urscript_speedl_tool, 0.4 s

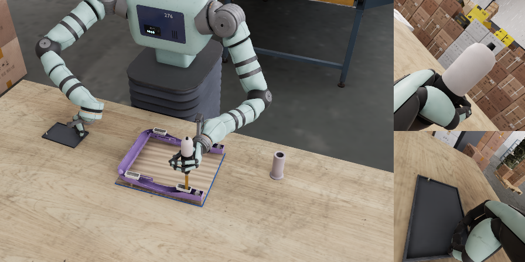R -441 1124 1313, -15 99 -8, -48 0 88, 0, tips 15 32 90, 17 43 92, 6 37 55. L -66 950 980, -92 0 -40, -40 -8 92, 0, tips 13 -31 102, 17 -37 103, 4 -35 101. Base. Camera 1132, 0 64 77, 100 -1 0

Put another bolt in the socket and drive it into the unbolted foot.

speedl(in_tool([0.000, 0.000, 0.000, 0.00, 0.00, 0.00]), a=5) # right
rq_move(254) # right
set_thumb([0.002, 0.002, 0.000]) # right
set_index([0.000, 0.000, 0.000]) # right
set_middle([0.000, 0.000, 0.000]) # right
speedl(in_tool([0.000, 0.000, 0.000, 0.00, 0.00, 0.00]), a=5) # left
rq_move(255) # left
set_thumb([0.000, 0.000, 0.000]) # left
set_index([0.000, 0.000, 0.000]) # left
set_middle([0.000, 0.000, 0.000]) # left
set_base([0.000, 0.000, 0.000])
